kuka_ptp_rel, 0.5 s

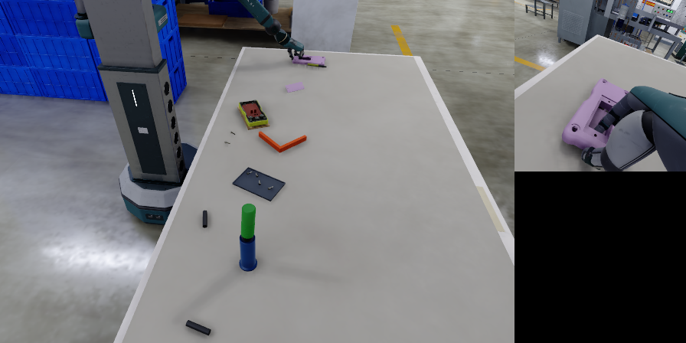R joints 69 83 54 0 36, 357 -695 778, 39 -5 -92, -12 -99 0, 12, tips 15 27 124, 15 64 126, 6 45 62. Torso joints 710. Base. Camera -1453 -726 1551, 74 10 -66, 13 -99 0

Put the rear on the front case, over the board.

PTP_REL {A1 -0.40, A2 0.60, A3 3.02, A4 -9.11, A5 11.54}
GRIP(0.0)
